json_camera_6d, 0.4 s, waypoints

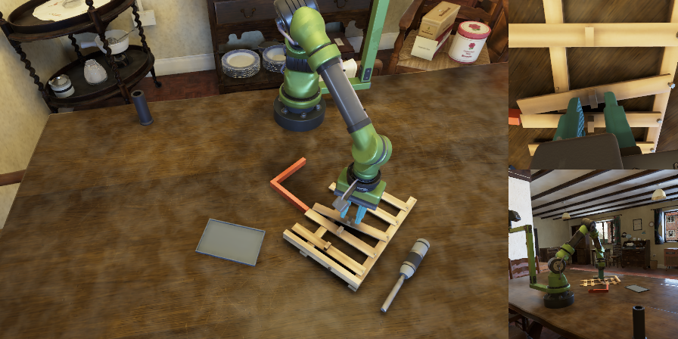R 233 106 832, 4 66 75, 86 36 -36, 26. Camera 1508, -4 -67 -74
{"arm": {"position": [0.233, 0.106, 0.832], "rotation": [0.506, -0.658, 0.558, 0.862, 0.357, -0.361], "gripper": 0.026}}

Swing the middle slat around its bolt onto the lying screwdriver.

{"arm": {"position": [0.234, 0.108, 0.835], "rotation": [0.508, -0.658, 0.556, 0.861, 0.358, -0.362], "gripper": 0.026}}
